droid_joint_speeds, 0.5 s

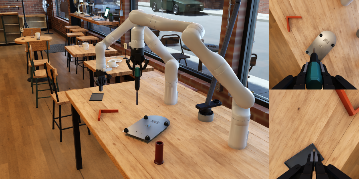R joints -44 42 -13 87 3 51 152, 507 -604 862, 7 9 -99, 86 50 11, 2. L joints 35 42 -31 39 21 103 59, 468 -76 1124, 0 0 -100, -92 39 0, 27. Camera 1146 1254 1576, -42 -84 -35, -90 44 0

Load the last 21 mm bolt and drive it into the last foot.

[0.05, 0.02, -0.16, 0.11, -0.33, 0.22, -0.17, 1.00, 0.05, -0.09, -0.04, 0.18, -0.01, -0.07, 0.01, 0.80]
